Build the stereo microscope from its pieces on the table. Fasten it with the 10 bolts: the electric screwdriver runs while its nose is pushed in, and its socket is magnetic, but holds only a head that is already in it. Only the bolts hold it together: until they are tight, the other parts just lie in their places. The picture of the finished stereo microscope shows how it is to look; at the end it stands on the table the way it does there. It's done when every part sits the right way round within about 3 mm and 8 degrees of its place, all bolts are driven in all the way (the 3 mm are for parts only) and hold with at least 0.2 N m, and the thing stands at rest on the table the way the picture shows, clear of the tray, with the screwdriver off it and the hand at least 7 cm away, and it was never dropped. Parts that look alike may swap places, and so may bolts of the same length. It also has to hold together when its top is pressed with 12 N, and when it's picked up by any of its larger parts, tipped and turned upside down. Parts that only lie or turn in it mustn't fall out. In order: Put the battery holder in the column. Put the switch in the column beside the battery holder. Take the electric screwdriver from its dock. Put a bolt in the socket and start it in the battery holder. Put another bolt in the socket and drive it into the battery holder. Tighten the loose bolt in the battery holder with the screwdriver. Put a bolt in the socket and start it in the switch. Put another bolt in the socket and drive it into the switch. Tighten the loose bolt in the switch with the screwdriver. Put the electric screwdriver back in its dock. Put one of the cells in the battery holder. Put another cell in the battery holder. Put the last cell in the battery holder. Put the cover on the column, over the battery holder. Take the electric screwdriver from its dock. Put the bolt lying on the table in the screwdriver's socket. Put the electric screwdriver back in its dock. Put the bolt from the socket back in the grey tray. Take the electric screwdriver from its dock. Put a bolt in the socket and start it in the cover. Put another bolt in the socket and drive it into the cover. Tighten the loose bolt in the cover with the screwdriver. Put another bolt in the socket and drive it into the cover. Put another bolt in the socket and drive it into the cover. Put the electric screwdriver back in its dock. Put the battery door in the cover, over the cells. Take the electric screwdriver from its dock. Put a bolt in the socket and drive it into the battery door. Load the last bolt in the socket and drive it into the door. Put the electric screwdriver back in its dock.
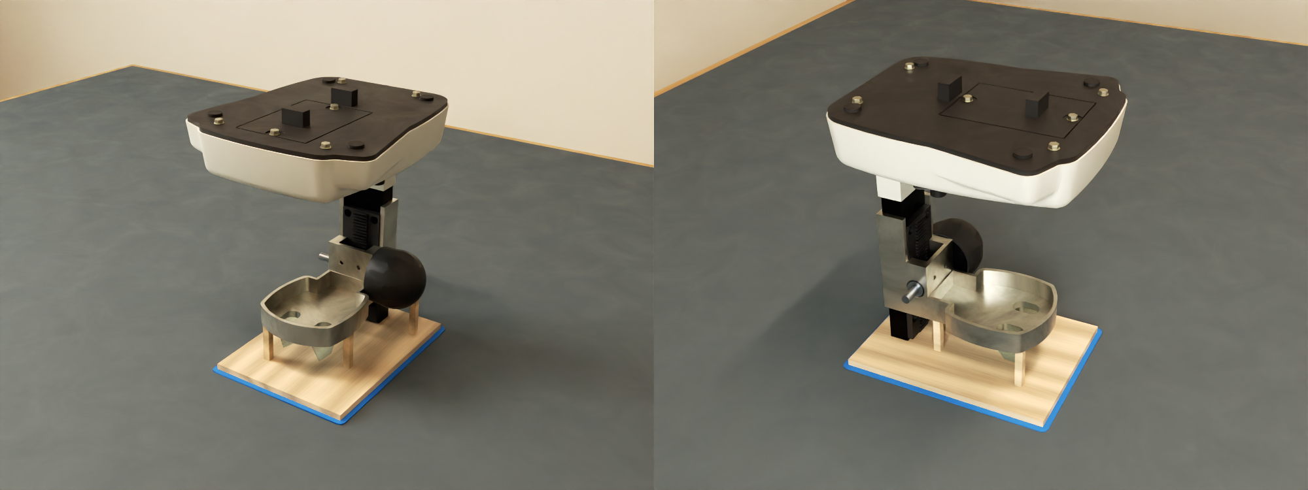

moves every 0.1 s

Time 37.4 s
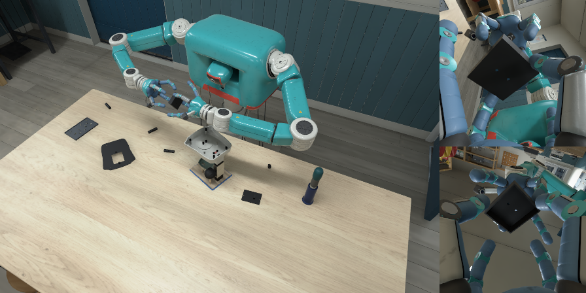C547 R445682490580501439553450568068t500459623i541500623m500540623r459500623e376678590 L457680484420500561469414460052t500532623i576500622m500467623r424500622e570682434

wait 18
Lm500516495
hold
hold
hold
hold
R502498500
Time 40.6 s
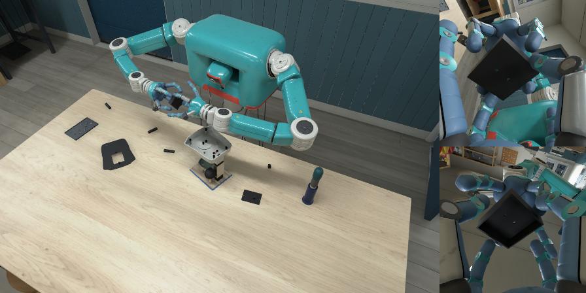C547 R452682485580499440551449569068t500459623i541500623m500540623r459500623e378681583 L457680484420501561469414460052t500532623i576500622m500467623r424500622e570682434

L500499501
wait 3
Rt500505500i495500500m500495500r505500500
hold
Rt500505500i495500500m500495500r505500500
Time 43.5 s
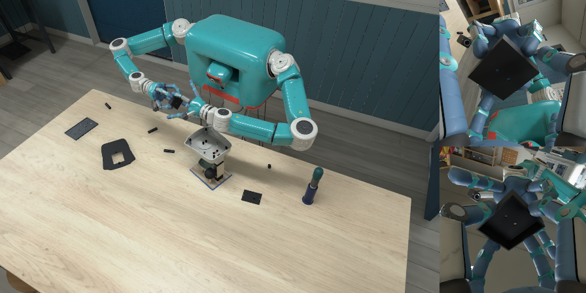C547 R452682485580499440551449569046t500468623i531500623m500527623r466500623e378681583 L457680484420501561469414460073t500543623i585500618m500457623r415500618e570682434

hold
Li506500495r494500495
hold
hold
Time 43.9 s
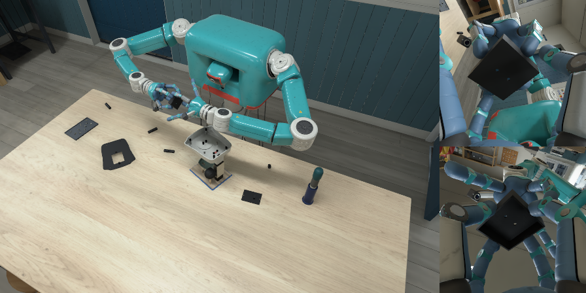C547 R452682485580499440551449569046t500468623i531500623m500527623r466500623e378681583 L457680484420501561469414460076t500545623i592500612m500455623r408500612e570682434

hold
Li503500497r497500497
hold
hold
Li503500497r497500497
Li502500498
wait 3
Li502500498
hold
hold
Li502500498
hold
Li502500498
Li502500498
Li502500498
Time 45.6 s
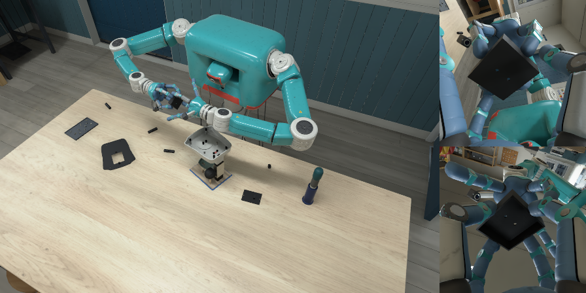C547 R452682485580499440551449569046t500468623i531500623m500527623r466500623e378681583 L457680484420501561469414460076t500545623i590500613m500455623r406500610e570682434

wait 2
Li504500497
hold
B500500502
R502498500 L502498500i503500497 B499500507
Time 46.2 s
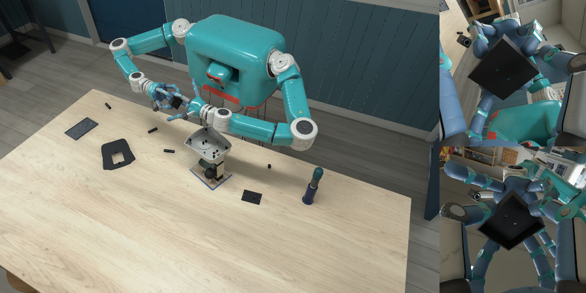C547 R452682485580499440551449569046t500468623i531500623m500527623r466500623e378681582 L457680484420501561469414460076t500545623i593500612m500455623r406500610e570682434

R505498497500499500500i483499495r518499495 L505498498500499500500i503500497 B497500515
R509498495500497500500i483499495r518499495 L509498496500497500500i503500497 B496500524
R511498494500496500500i483499495r518499495 L512498495500496500500i502500498 B495501531
R510499493500497500500i483499495 L512499493500496500500 B494502537
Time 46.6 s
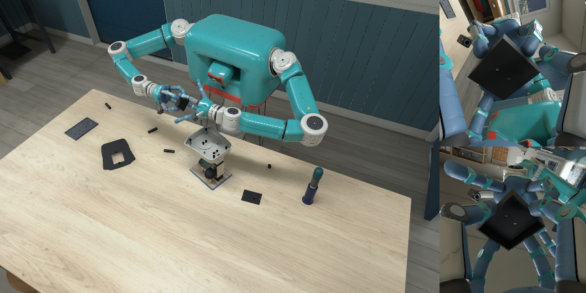C547 R460682481585499448544449574046t500468623i531500623m500527623r466500623e378681572 L465680480415501553473414457076t500545623i593500612m500455623r406500610e582681440

R511500493500497500500 L511499494500497500500 B493503544
R512499493500497500500r517499495 L511498494500497500500i504500496 B491504551
R512498494500497500500r517499495 L512498495500497500500 B490505558
R513498494500497500500r517499495 L514498495499497500500 B490507567
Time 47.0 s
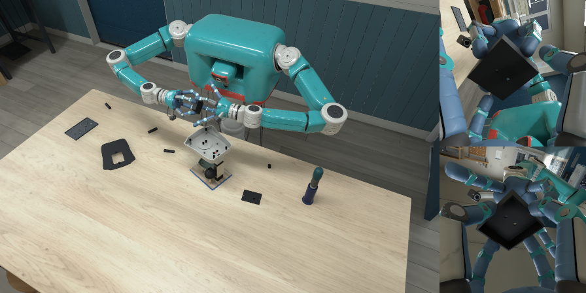C547 R473682477592499461533449579046t500468623i531500623m500527623r466500623e381682553 L479680477408501540479414454076t500545623i592500612m500455623r406500610e603681455

R515499494500497500500r518499495 L515499495500497500500 B489508575
R515499494500497500500r518499495 L515499496500497500500 B488510581
R515498496500496500500r517499495 L515498498500496500500 B487512588
R514498497500497500500r517499495 L514498499500497501500 B486514593
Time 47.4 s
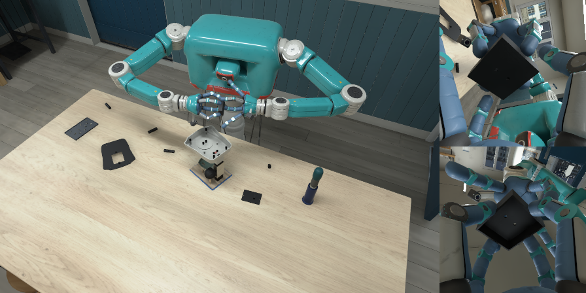C547 R500682474599499486511449585046t500468623i531500623m500527623r466500623e391682527 L505680476401501514492414450076t500545623i592500612m500455623r406500610e629680483

R514499498500498500500r517499495 L514499498500497500500 B486516599
R515498499500497500500i483499495r518499495 L514499500500497500500 B487518606
R514498500500497500500i483499495r518499495 L514498501500497500500 B488519610
R512499500500498500500i483499495r518499495 L513498501500498500500 B488521613
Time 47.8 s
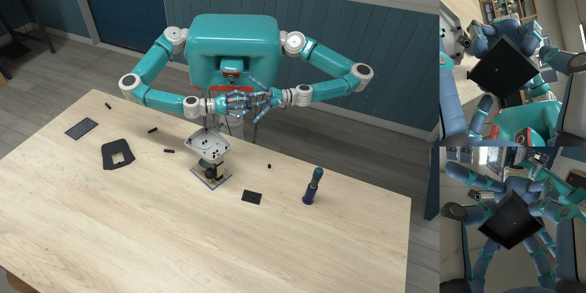C547 R523682479600499509491449585046t500468623i531500623m500527623r466500623e408682504 L528680481400501491504414450076t500545623i592500612m500455623r406500610e648680522

R510498501r517499495 L509498502 B489524613
R507498502500499500500i483499494r517499495 L506499502500499500500 B490526611
R504499501i483499494r518499495 L504499501 B491528610
R503499501i483499494r518499495 L503499501500500500500 B491530608
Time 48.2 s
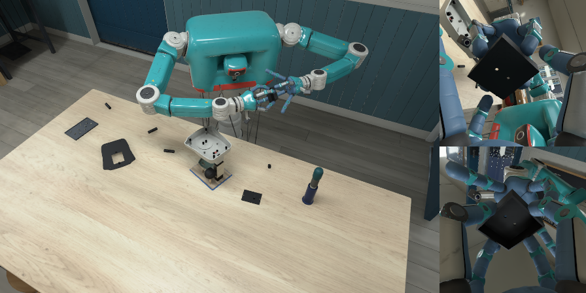C547 R548682490593499536469449580045t500468623i531500623m500527623r466500623e430682483 L552680493406501465517414453076t500545623i592500612m500455623r406500610e656680566

R502499501500501500500i483499495r518499495 L502498500500501500500 B491533602
R499499499500502500500i483499495r518499495 L500498499500502500500 B491535598
R498498500500502500500i483499495r518499495 L499498499500502500500 B491537597
R500498500500502500500i483499494r517499495 B491539590
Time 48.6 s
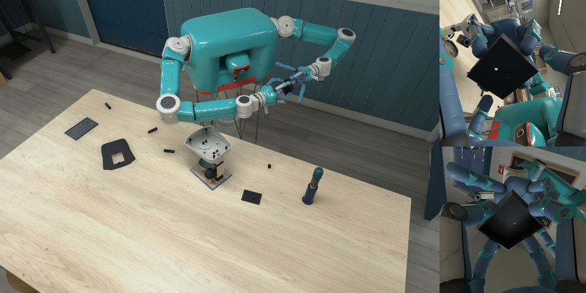C547 R567682505582499557451449570045t500468623i531500623m500527623r466500623e451682469 L570680509417501444528414458076t500545623i592500612m500455623r406500610e653680601

R498499499500502500500i483499494r517499495 L498499498500502500500 B491541582
R495499498500503500500i483499494r518499495 L496499497500503500500 B492543580
R497498497i483499495r518499495 L498499497500503500500 B493545573
R497499496500503500500i483499495r518499495 L498499496500503500500 B494547557
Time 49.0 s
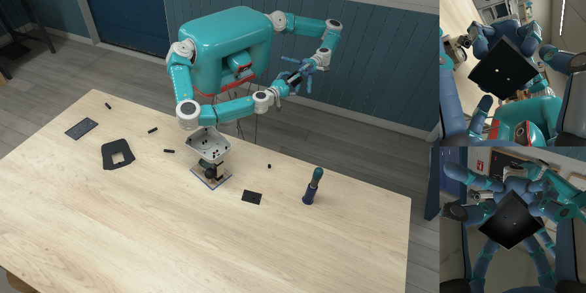C547 R577682516573499568441449562045t500468623i531500623m500527623r466500623e470682460 L579680521426501432533414462076t500545623i592500612m500455623r406500610e644681627

R491499491500505500500i483499495r518499495 L492498490500505500500 B494550542
R487498490500505500500i483499494r518499495 L489498488500505500500 B494551538
R491498493500504500500i483499494r517499495 L492498492500504500500 B495552532
R494498495500504500500i483499494r518499495 L496499494500503500500 B496553523
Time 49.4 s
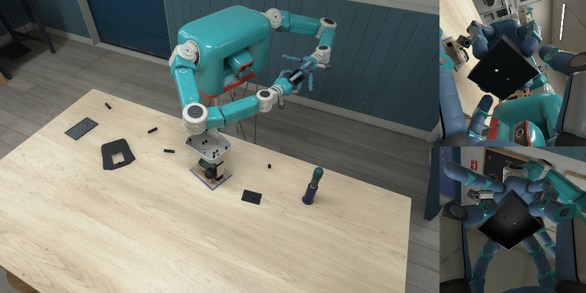C547 R580682521570499572438449559045t500468623i531500623m500527623r466500623e475682456 L582680525430501429535414464076t500545623i592500612m500455623r406500610e639682633

R493498493500504500500i483499494r518499495 L494499493500504500500e502498486 B497554509
R490499489500505500500i483499494r518499495 L490499489500505500500 B494555496
R488498490500505500500i483499494r518499495 L489497489500505499500 B484556494
R492497497i483499495r518499495 L493497497 B469553515
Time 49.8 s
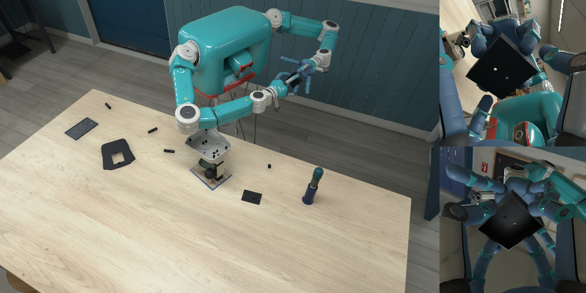C547 R574683516577499564445448565045t500468623i531500623m500527623r466500623e464682458 L576680520423501436532414461076t500545623i592500612m500455623r406500610e640682624

R502497510499498499500i483499495r518499495 L502497510499498500500 B456550524
R506498512499496500500i483499494r518499495 L505498512499496500500 B447549524
R503498506500497500500i483499494r518499495 L502499506500497500500 B441548524
Ri483499494r518499495 B436547524
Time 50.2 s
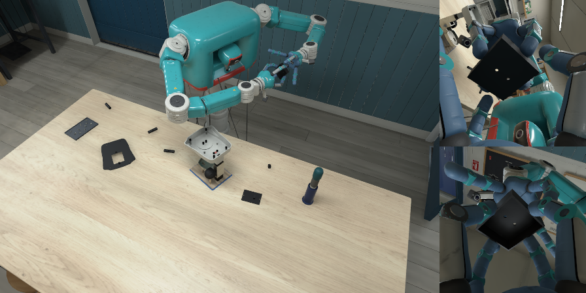C547 R564682532574499567442449564045t500468623i531500623m500527623r466500623e454682474 L566680537425501434533413462076t500545623i592500612m500455623r406500610e627682643

R498498500i483499494r518499495 L498498501 B435546524
R498499500i483499494r518499495 L498498501 B436545523
R498499498i483499494r518499495 L498498499 B441544523
R498499497i483499494r518499495 L498498497 B450543523
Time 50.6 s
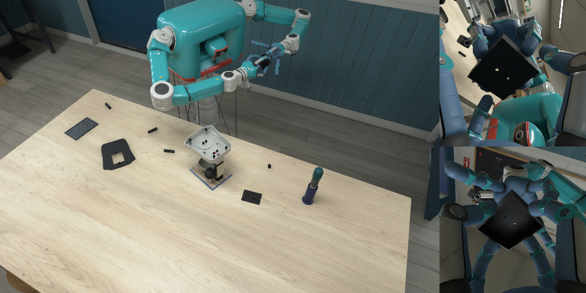C547 R545682553574499567442449563045t500468623i531500623m500527623r466500623e437682493 L548680558426501433533414462076t500545623i592500612m500455623r406500610e611682662

R499499497i483499494r518499495 L498499497 B460543523
Ri483499494r518499495 L499500497 B472543523
R499499498i483499494r518499495
Ri483499494r518499495 L501499498
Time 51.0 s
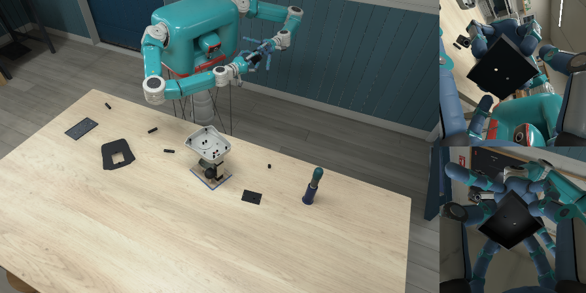C547 R538682562573499568441449562045t500468623i531500623m500527623r466500623e432682500 L541680567427501432534413463076t500545623i592500612m500455623r406500610e603682671

R501499498i483499494r518499495 L501500497
R493498495500502500500i483498494r518498495 L494498494500502500500
R488497493500504500500i483498494r518498495 L489497492500504499500
R492498495i483498494r518498495 L493498494500503500500
